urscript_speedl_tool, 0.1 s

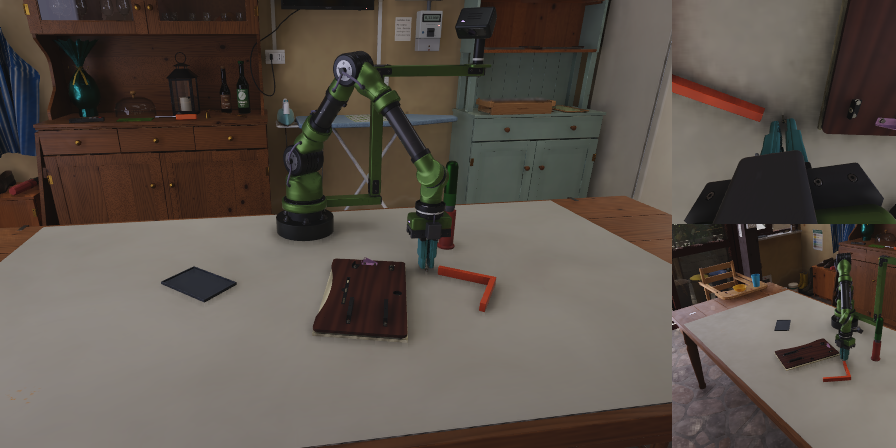R 219 487 998, 0 100 0, -99 0 -10, 10. Camera 507, 0 36 93, 100 0 0

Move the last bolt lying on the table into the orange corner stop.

speedl(in_tool([0.001, -0.002, 0.026, 0.00, 0.00, 0.00]), a=5)
rq_move(227)
